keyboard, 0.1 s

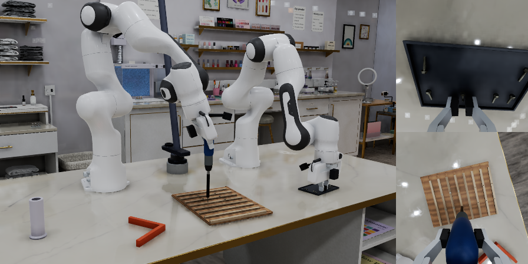R 41 279 1362, 34 94 9, 24 1 -97, 34. L 507 491 1554, 0 100 0, 72 0 70, 9. Camera 509, 0 17 98, 100 -1 0

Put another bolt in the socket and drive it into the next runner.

R> f1 x34
